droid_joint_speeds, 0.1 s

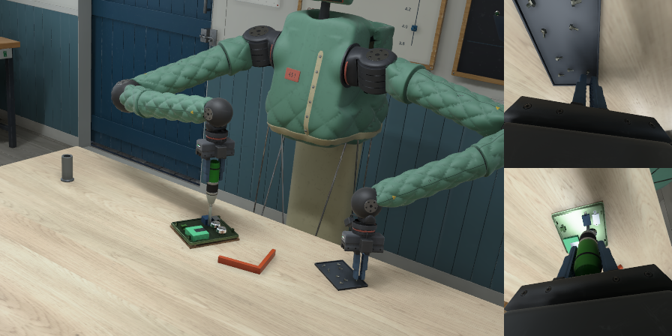R joints 67 32 -76 117 72 -99 16, 630 -8 184, 0 0 -100, -91 42 0, 36. L joints 66 78 -96 119 57 -66 90, 590 501 27, 16 13 -98, -64 77 0, 8. Torso joints 714. Base. Camera 2083 1066 898, -79 -51 -35, -57 82 9

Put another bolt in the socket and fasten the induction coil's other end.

[0.00, 0.00, 0.00, 0.00, 0.00, 0.00, 0.00, 0.76, 0.00, 0.00, 0.00, 0.00, 0.00, 0.00, 0.00, 0.92, 0.000, 0.000, 0.000, 0.00]
